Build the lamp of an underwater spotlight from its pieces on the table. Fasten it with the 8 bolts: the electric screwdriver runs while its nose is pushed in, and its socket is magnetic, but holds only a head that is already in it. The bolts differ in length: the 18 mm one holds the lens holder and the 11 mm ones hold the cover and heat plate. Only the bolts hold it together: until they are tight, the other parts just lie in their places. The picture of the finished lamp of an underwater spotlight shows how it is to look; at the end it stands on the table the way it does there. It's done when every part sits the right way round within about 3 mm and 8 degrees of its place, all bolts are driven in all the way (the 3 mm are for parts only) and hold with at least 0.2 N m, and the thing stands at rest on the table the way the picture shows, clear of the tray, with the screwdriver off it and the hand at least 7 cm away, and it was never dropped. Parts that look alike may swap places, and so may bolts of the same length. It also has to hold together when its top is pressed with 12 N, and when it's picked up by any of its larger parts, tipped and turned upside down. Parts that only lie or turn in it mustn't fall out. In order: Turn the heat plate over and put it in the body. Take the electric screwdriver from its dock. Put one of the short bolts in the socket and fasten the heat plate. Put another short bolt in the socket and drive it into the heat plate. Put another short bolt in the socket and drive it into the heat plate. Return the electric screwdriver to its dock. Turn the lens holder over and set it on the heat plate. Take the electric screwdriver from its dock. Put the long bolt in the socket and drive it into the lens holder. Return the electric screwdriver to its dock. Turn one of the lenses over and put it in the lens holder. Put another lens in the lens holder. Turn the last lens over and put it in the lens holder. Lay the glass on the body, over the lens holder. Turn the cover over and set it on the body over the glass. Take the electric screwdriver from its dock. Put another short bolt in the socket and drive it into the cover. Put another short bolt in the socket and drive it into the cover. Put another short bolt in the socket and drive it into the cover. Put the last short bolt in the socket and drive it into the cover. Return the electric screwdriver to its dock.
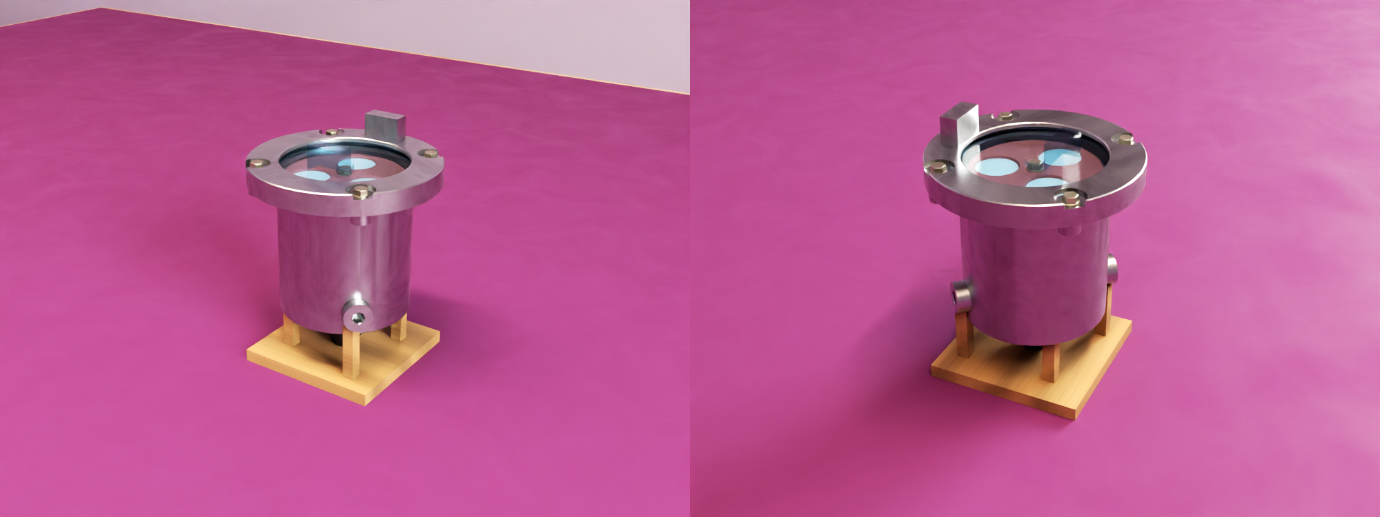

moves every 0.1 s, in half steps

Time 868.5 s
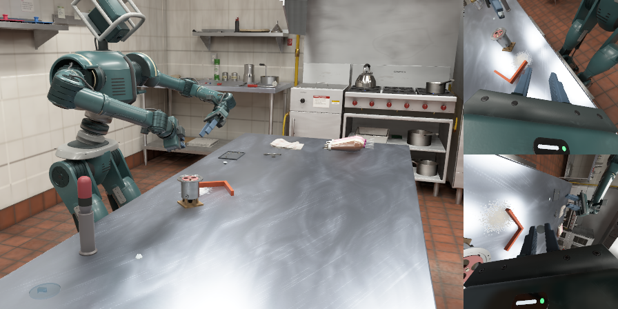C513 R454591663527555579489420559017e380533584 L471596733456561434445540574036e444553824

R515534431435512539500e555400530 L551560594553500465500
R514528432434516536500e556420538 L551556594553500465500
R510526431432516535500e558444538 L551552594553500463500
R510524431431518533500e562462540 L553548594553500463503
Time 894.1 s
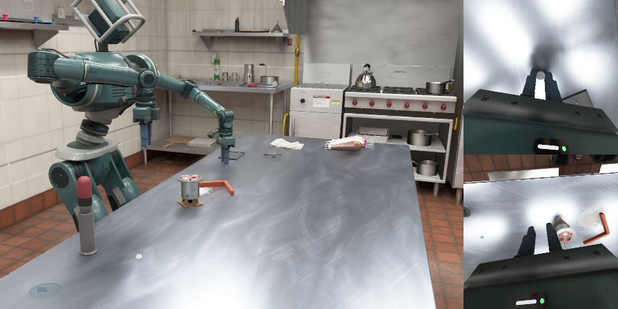C513 R428583621500600500516500599023e364518583 L492637771500600499456500590017e444556824

L500500500500500500495
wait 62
R497490501 L500490500
R496472500 L500472500
R496462500 L501452496
R496466500 L499436487500498500500
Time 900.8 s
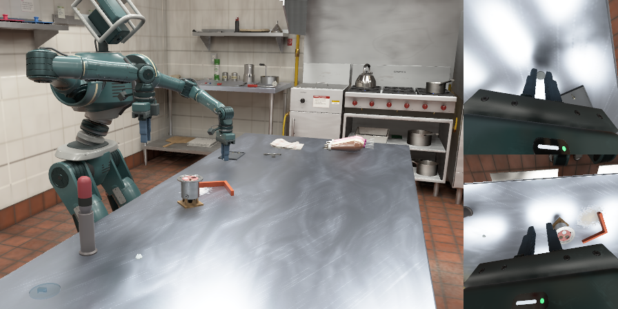C513 R428578621500600500516500599023e363517583 L492631771500600499456501590017e444554825

R497480501 L500436463500496500500
L498446435500490500500
L498460413500488500500
L498464402500486500500
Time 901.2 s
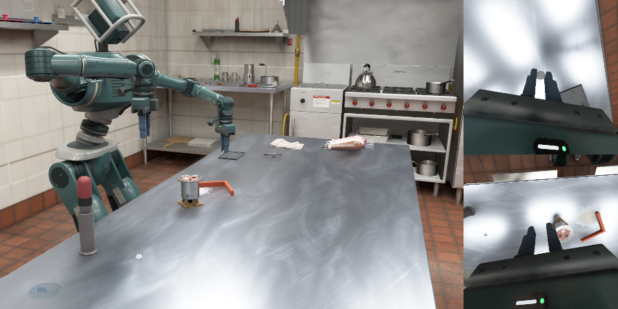C513 R427576621500600500516500599023e363517583 L492620759500600499451501587017e449554820

R498500499 L496464402500486500500
L496464402500486500500
L496466402500486500500
L497466404499486502500
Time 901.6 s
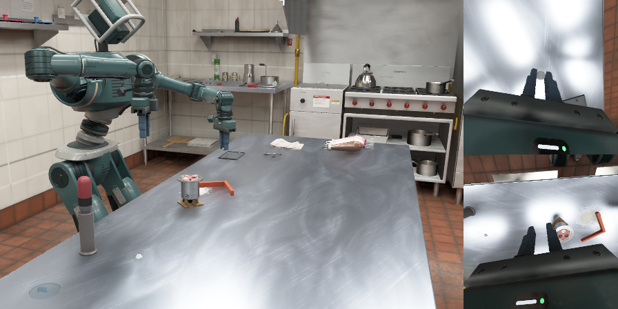C513 R427576621500600500516500599023e363517583 L491612739500600500443500582017e458558807

L497468406500486500500
L497468410500488500500
L499472418500488500500
L499476433498490499500
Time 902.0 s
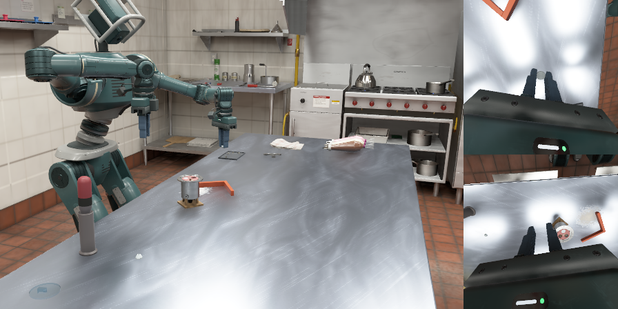C513 R427576621500600500516500599023e363517583 L491606722499600500436500577017e466559790

L497482449498492499500
L498490467
L500496483500498500500
L500500494
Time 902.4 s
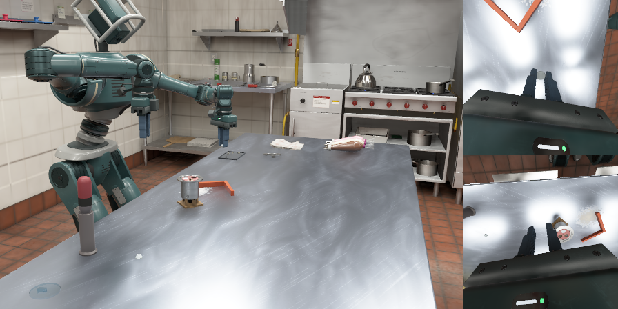C513 R427576621500600500516500599023e363517583 L490603712500600500432500573017e468559783

hold
hold
hold
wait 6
B500497500
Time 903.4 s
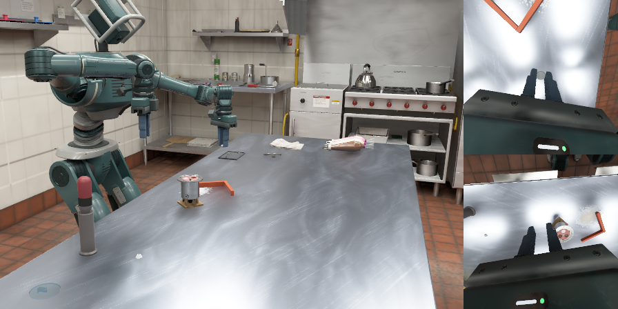C513 R427576621500600500516500599023e363517583 L490603712500600500432500573017e468559783

B500494500
B500489500
B500485500
B500481500
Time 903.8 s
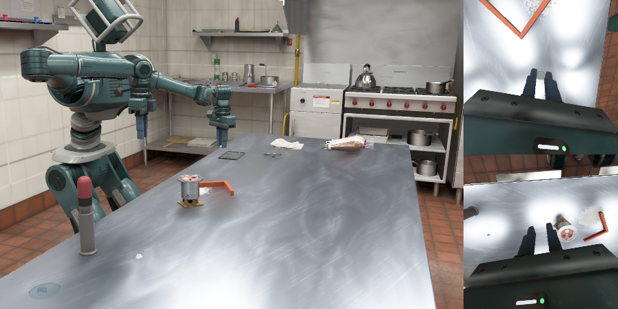C513 R425576616500600500516500599023e361517579 L489603707500600499432500573017e467559779

B501478500
B501475500
B501471500
B500469500
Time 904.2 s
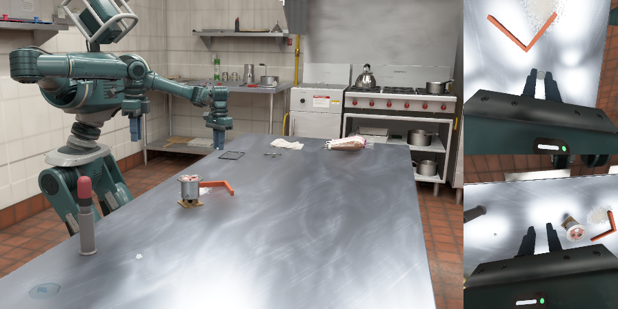C513 R422576606500600500516500599023e358517569 L485603697500600499432500573017e464559770

B500466500
B500464500
B501463500
B501462499
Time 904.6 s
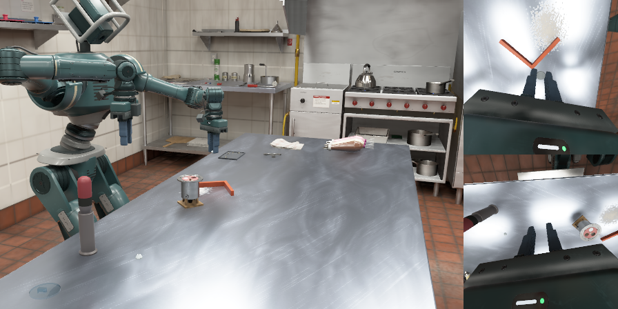C513 R417576591500600500516500599023e353517555 L481603682500600500432500573017e459559755

B501461499
B501460500
B501460500
B500461500
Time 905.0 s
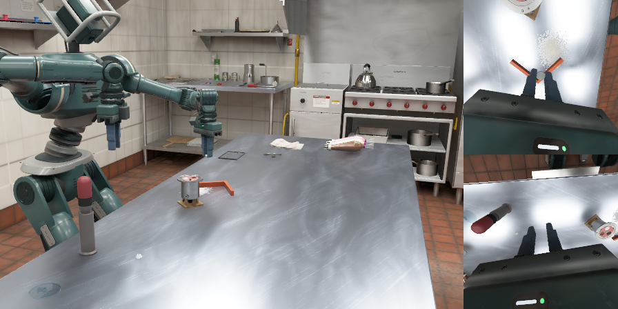C513 R412576575500600500516500599023e348517539 L475603666500600500432500574017e454559739

B500462500
B501463500
B501465500
B501467500
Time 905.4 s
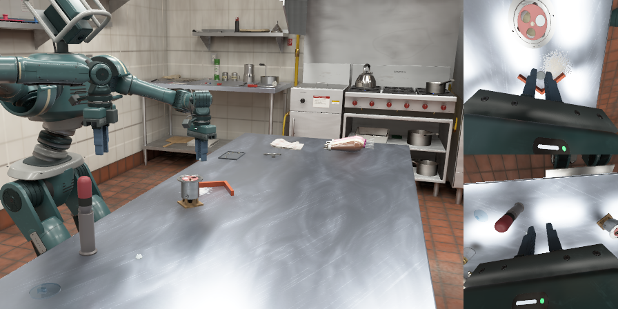C513 R408576563500600500516500599023e343517525 L471603653500600500432500574017e449559725

B500470500
B500473500
B500476500
B501479500
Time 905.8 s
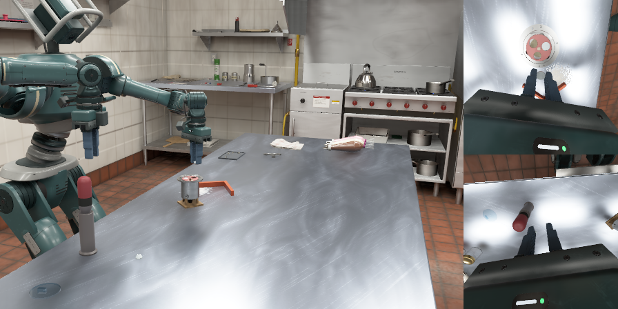C513 R403576550500600500516500599023e339517513 L467603641500600500432500573017e445559714

B500483500
B500487500
B500491500
hold
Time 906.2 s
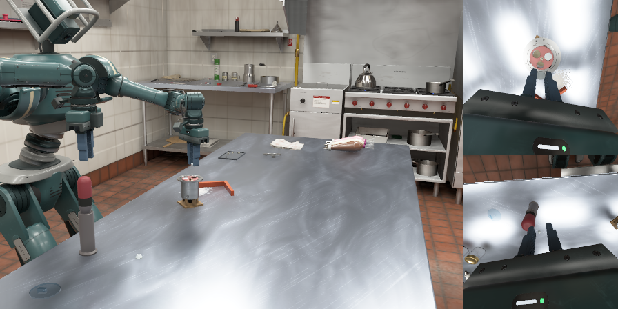C513 R402576546500600500516500599023e337517508 L465603636500600500432500573017e443559708

hold
hold
hold
hold
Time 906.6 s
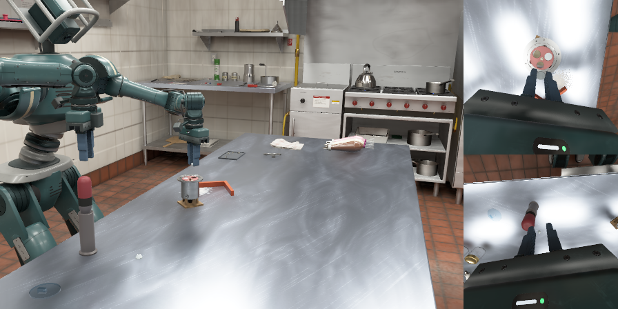C513 R402576546500600500516500599023e337517508 L465603636500600500432500573017e443559708

hold
hold
hold
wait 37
R508500497501498498504 L500508500
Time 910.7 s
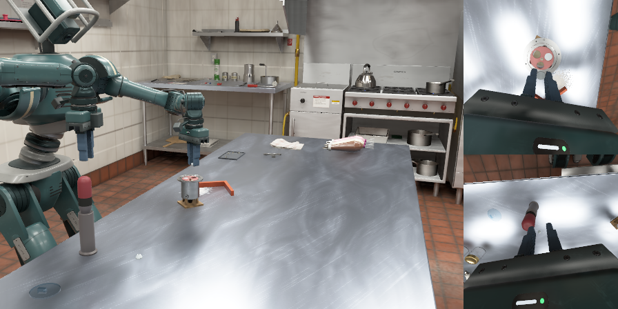C513 R402576546500600500516500599024e337517508 L465603636500600500432500573017e443559708

R526500489504492495500 L502524501
R549500479506482491500 L502536501500498500500
R575502470509474488500 L502536501
R588504462510468485504 L502524501
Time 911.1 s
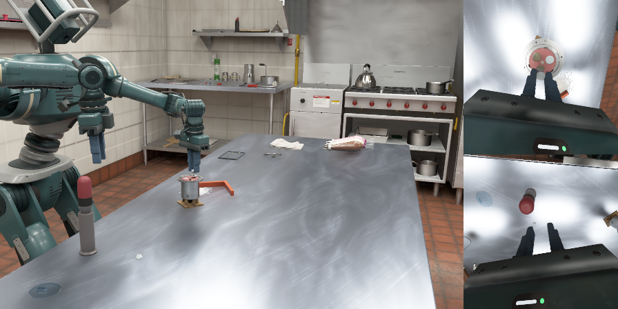C513 R414576541506600506502494600031e341517508 L466610636500600500432500573017e442561708

R594506458510466480500 L501512503
R591514461511466478500e535506503
R580532467509466478500 L500500500
R560554474507466477506
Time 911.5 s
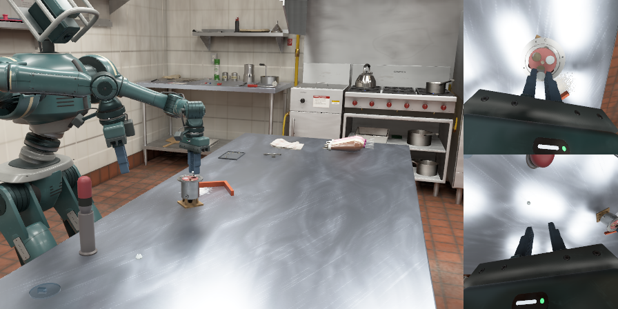C513 R432581533517597515476489596035e348519508 L466611637500600499431500573017e442561708

R543574483505464476500
R530588488505466476503
R520600493506466474500
R513606494504468474503
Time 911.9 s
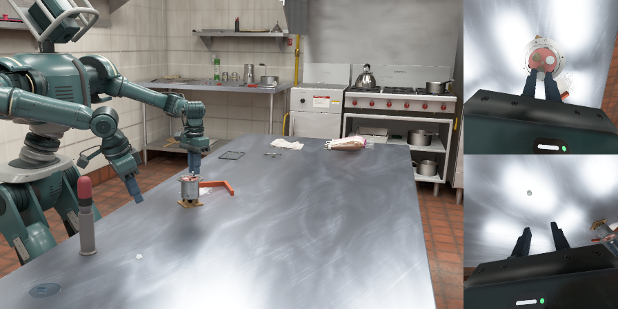C513 R438600531528593525451491587043e350528507 L466611637500600499431500573017e442561708

R510606496502468473500
R509602499501472475500e508546501
R508590501501480481500
R506578502501488487500
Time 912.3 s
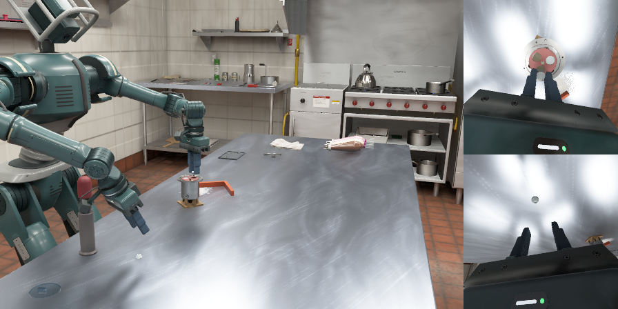C513 R439620531536588532435499576043e352538508 L466610637500600499431500573017e442561708

R501572503500494494500
R499562502501498498504
R500548500
R501530498
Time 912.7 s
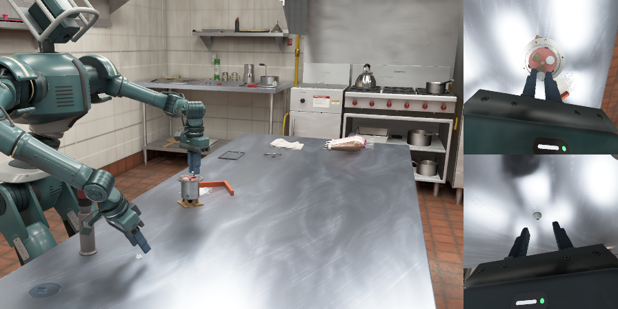C513 R440631531537587533434500575047e354545509 L466611637500600499431500573017e442561708

R500512500500500500497
hold
R500500500
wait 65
L498502499
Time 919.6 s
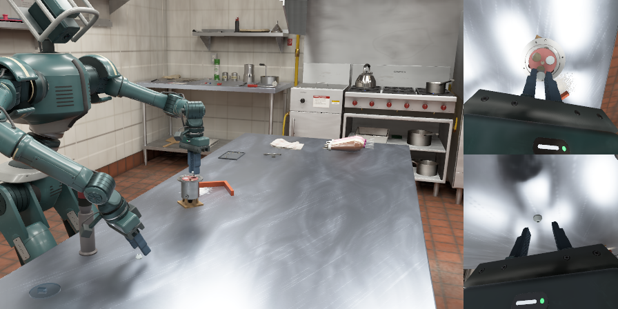C513 R440633531537587533434500575044e355546509 L466611637500600499431500573017e442561708

L499506497
L497510497
L497510497
L499508497
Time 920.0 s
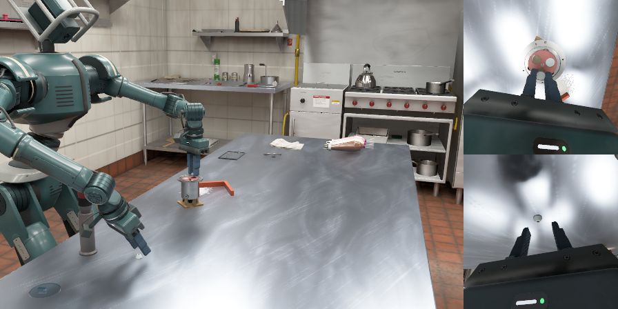C513 R440633531537587533434500575044e355546509 L465612636500600500432500573017e442562708

L501508498
L500508500
L500508500
L500506500
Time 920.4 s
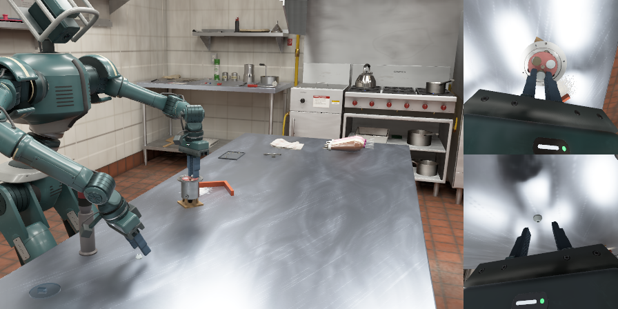C513 R440633531537587533434500575044e355546509 L465614636500600500432500573017e442563707

L500506500
hold
L500504500
L500506500
L500500500
hold
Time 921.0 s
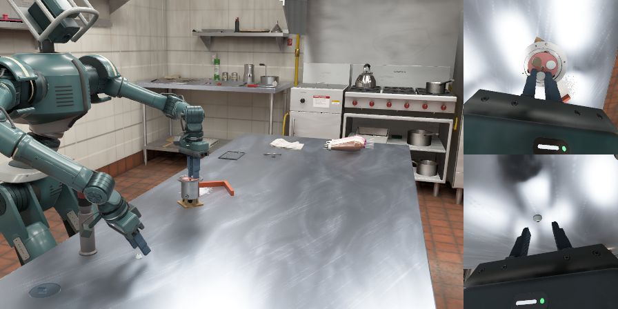C513 R440633531537587533434500575044e355546509 L465614636500600500431500573017e441563707

hold
hold
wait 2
L500500500500500500514
L500500500500500500506
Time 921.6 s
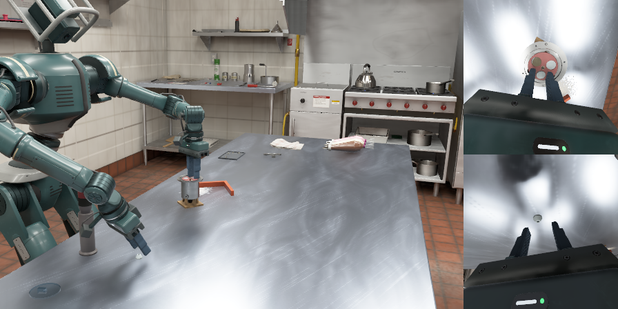C513 R440633531537587533434500575044e355546509 L465614636500600499431500573022e441563707

hold
hold
hold
hold
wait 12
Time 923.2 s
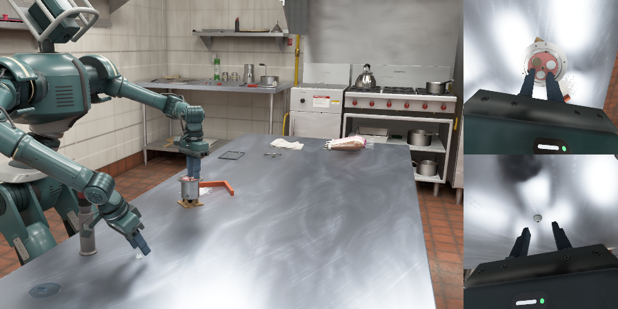C513 R440633531537587533434500575044e355546509 L465614636500600499431500573023e441563707

hold
hold
hold
hold
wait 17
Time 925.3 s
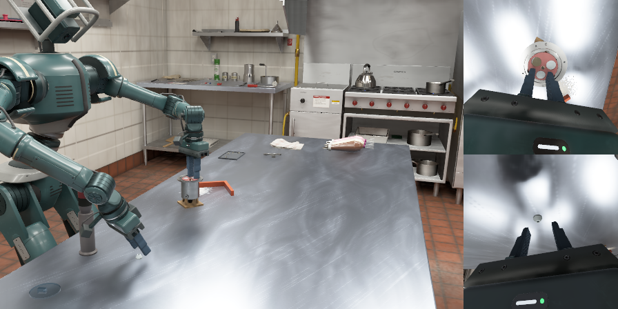C513 R440633531537587533434500575044e355546509 L465614636500600499431500573023e441563707

hold
hold
hold
hold
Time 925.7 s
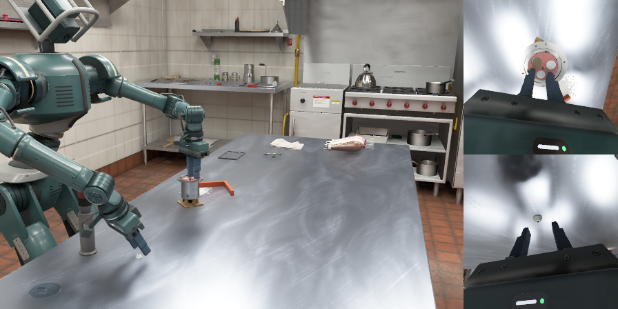C513 R440633531537587533434500575044e355546509 L465614636500600499431500573023e441563707

hold
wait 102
L500486500
L502466501499500502500
L497448501491492505500
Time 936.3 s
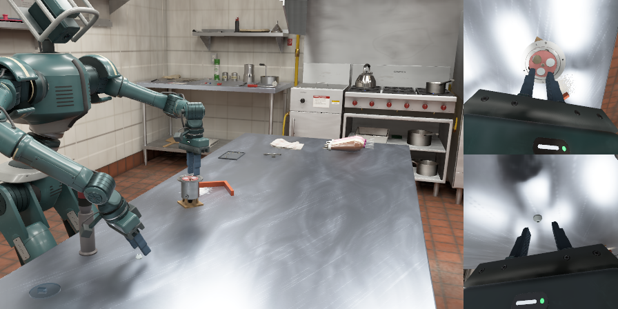C513 R440633531537587533434500575044e355546509 L465611636499600499431500573023e442562708

L490438503479482509505
L481442505465468516500
L474452507453456526500
L472454506447450535500
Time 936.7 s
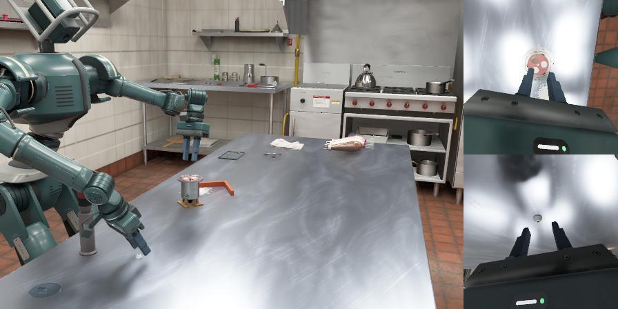C513 R440633531537587533434500575044e355546509 L461598637489595470414506551028e439561719

L472452506448450539500
L472450506449454546500
L473450509451458552500
L472450510452462554500
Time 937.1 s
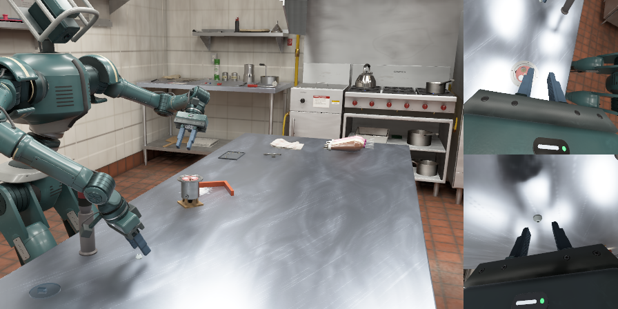C513 R440633531537587533434500575044e355546509 L456587638476571433403487521028e428564734

L472450510454466557504
L474448511456470562500
L475446514456476566500
L476446516455482568500
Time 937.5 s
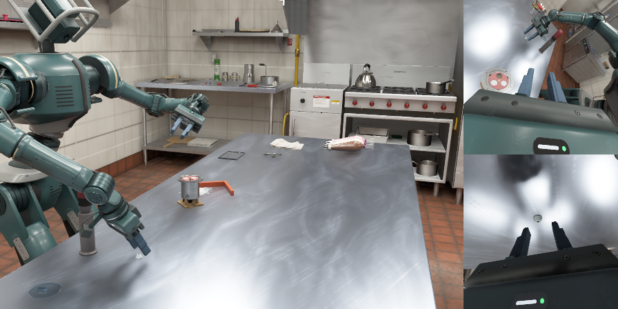C513 R440633531537587533434500575044e355546509 L451577641470538413412454511028e417566745

L476446516457486569500
L475444518457492571500
L477446519457500569500
L479452509464504559500
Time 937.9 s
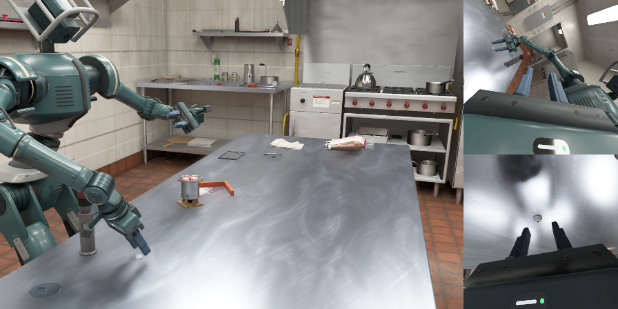C513 R440633531537587533434500575044e355546509 L447564646468488406447420528032e409571748

L479458494471506546500
L478468474483504527500
L480476460
L481482456
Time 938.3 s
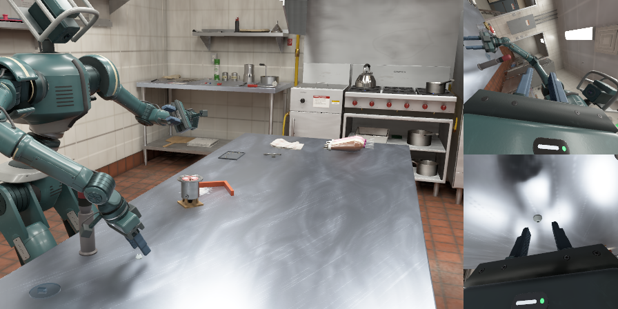C513 R440633531537587533434500575044e355546509 L442557640469473409462416538032e407576746

L486490464
L493494480
hold
hold
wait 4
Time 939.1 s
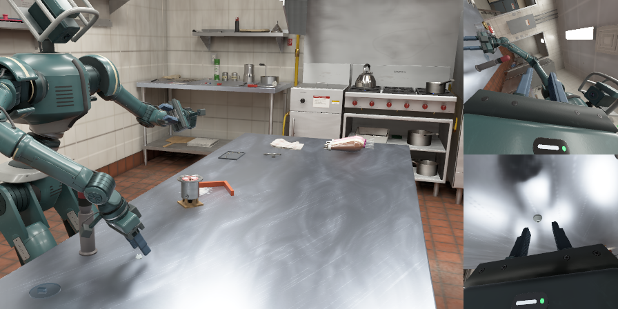C513 R440633531537587533434500575044e355546509 L441556636469473409461416538032e409577744

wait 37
R500500500500500500495
R498502499
R499506497500500500495
R498510495
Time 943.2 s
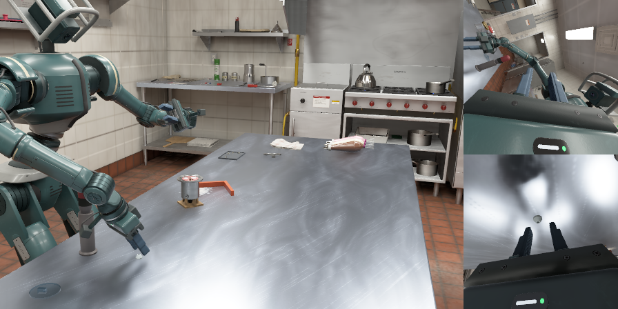C513 R439633531537587533434500575035e355546509 L441556636469473409461416538032e409577744

R498510495500500500495
R497510497
R499510497500500500496
R500510500
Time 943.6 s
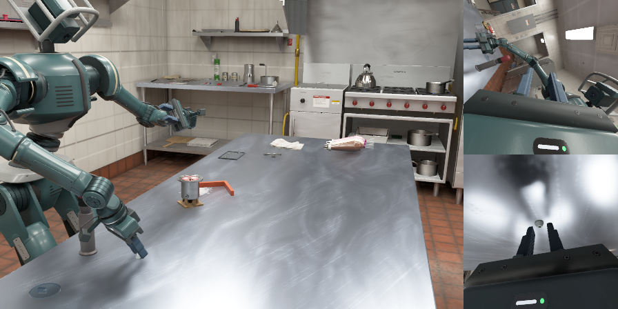C513 R439635530537587533434500575026e355547510 L441556636469473409461416538032e409577744

R502508501
hold
R500504500
hold
R500500500
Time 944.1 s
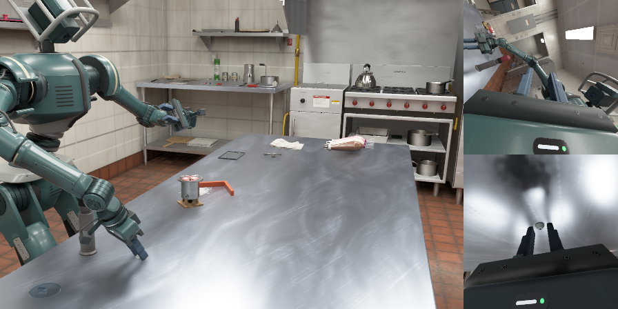C513 R439637530537587533434500575026e356548510 L441556636469473409461416538032e409577744

hold
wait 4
R500500500500500500495
hold
R500500500500500500495
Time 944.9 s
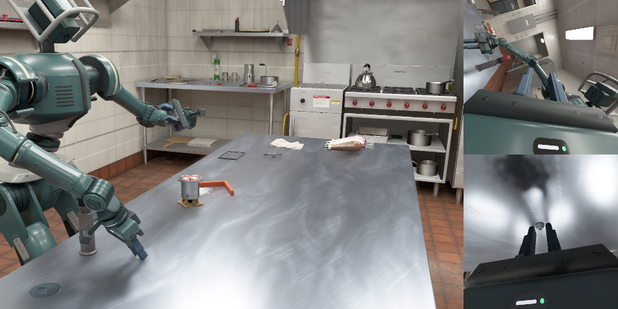C513 R439637530537587533434500575018e356548510 L441556636469473409461416538032e409577744

hold
R500500500500500500495
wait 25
R498492499 L497498492
R497474501 L489492478
R499450502 L481486460
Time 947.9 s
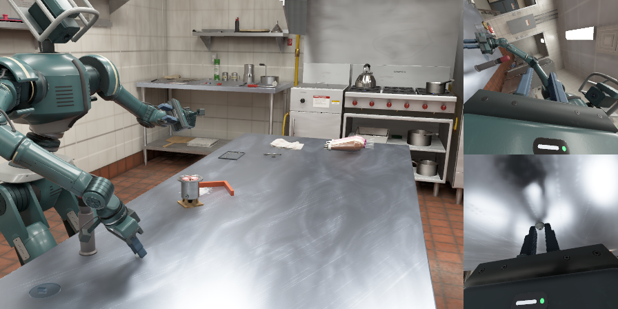C513 R439634530537587533434500575017e355547509 L440556634469473409461416538032e409578743

R499426504503496499500 L475482445
R499406508509488495500 L473480438
R499398513516478491500 L478482437
R499392519520472488500 L481484445
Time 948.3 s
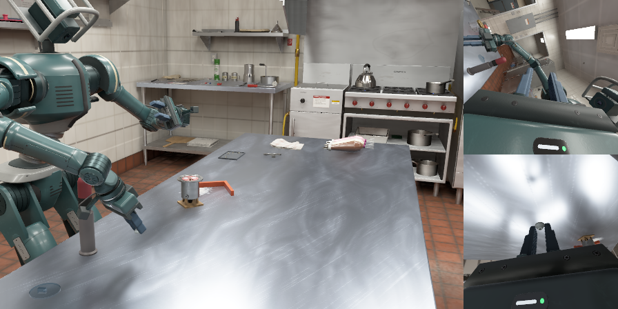C513 R439616532537584541428498569017e349541507 L435552622469473409462416538032e414581736

R498390521523472486500 L486488460
R497388523524472484500 L491492475
R496390520522472483500e493484497
R498390521522472483500 L499500497
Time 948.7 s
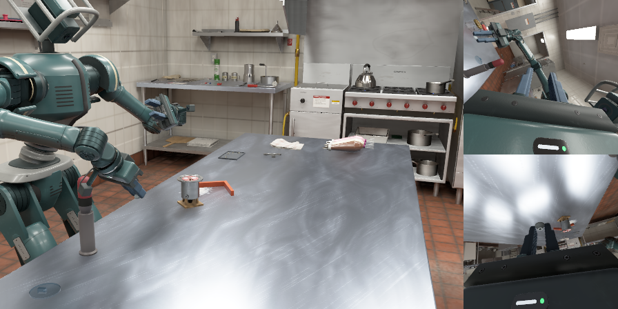C513 R438593536535572560415497553017e345538506 L433550616469473409462416538032e417582732

R499388519523472481500
R497388518523474479500
R498392521523476479500
R499396530523476479500
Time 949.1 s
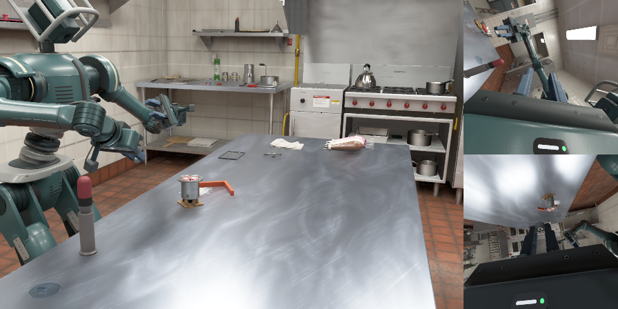C513 R438569540532555577407503536017e346536506 L433550616469473409462416538032e417582732

R498410542523478479500e514492501
R497428557524478477500
R493446572525480475500
R489464586525482475500 L500500500
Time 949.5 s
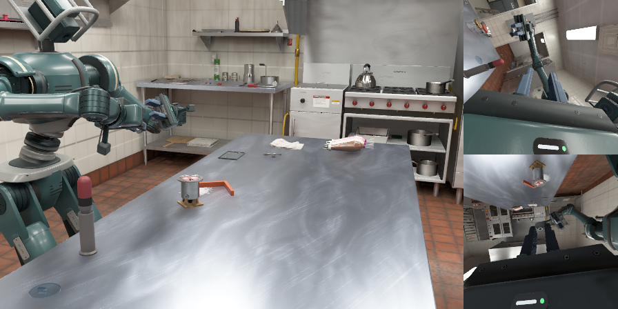C513 R437555550526539588404512523017e348536507 L433550616469473409462416538032e417581732

R486478595527482476500
R483488603527482476500e506522502
R484492605525484475500
R484492610525486475500
